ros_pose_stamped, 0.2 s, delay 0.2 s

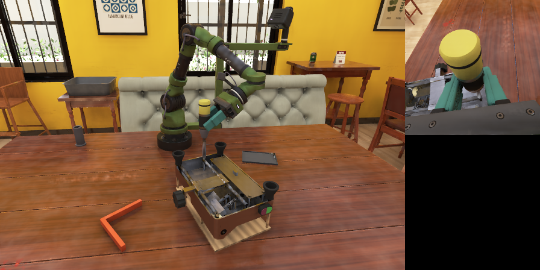R 353 99 243, 22 -79 -57, -97 -26 -1, 37. Camera 1075 -5 535, -90 12 -42, 13 99 1
pose: {position: {x: 0.3528, y: 0.0994, z: 0.2430}, orientation: {x: 0.704, y: -0.541, z: 0.368, w: 0.278}}
gripper: {position: 0.0368}

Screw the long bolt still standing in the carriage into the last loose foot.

pose: {position: {x: 0.3526, y: 0.0993, z: 0.2395}, orientation: {x: 0.704, y: -0.538, z: 0.368, w: 0.282}}
gripper: {position: 0.0276}
